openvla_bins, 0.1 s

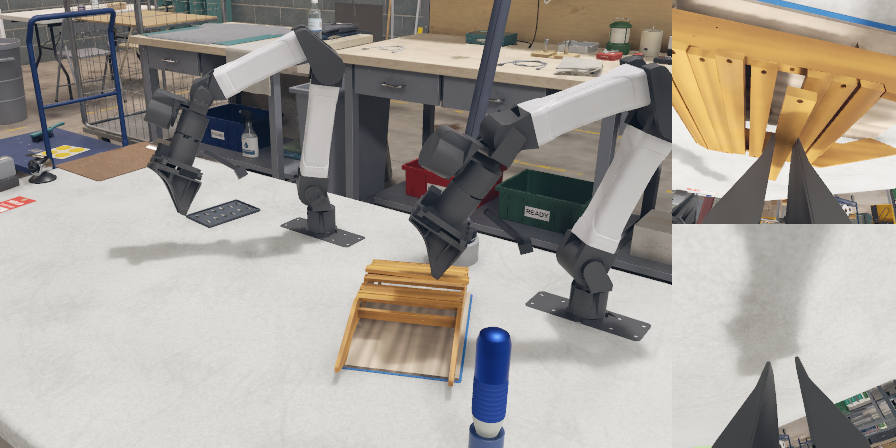R -319 -31 1478, -35 94 1, 47 19 -86, 19. L 170 77 1167, -50 75 43, -24 36 -90, 15. Camera 618, -2 -92 -38

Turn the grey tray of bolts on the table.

134 124 145 141 126 121 65 128 128 128 128 128 128 36
